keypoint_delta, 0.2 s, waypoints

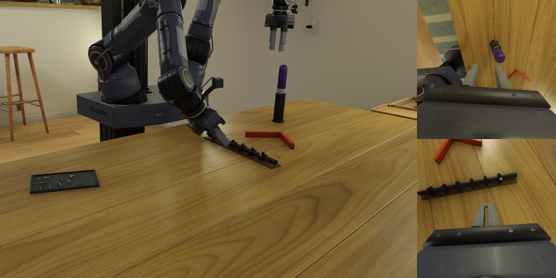R 57 334 1051, 58 74 35, 51 1 -86, 6. L 267 114 1566, -1 100 0, 59 1 -81, 38. Base. Camera 397, 1 30 95, 100 -5 0

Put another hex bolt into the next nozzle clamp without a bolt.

R528518505510481515506481527 L500500500500500500500500500 B500500500
